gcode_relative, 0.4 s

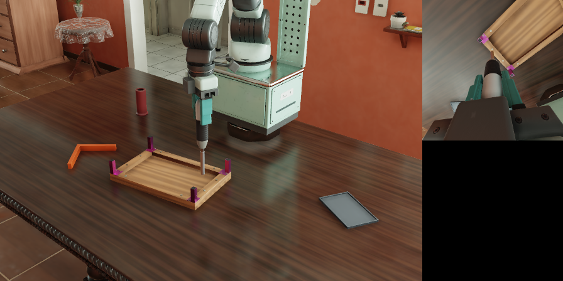R 454 159 257, -1 0 -100, -38 -92 0, 32. Camera 1365 983 815, -67 -58 -46, -65 76 0

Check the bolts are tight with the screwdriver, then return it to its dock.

G91 G1 X25.7 Y-3.5 Z-1.8 A-0.1 B0.1 C11.8 S0.0
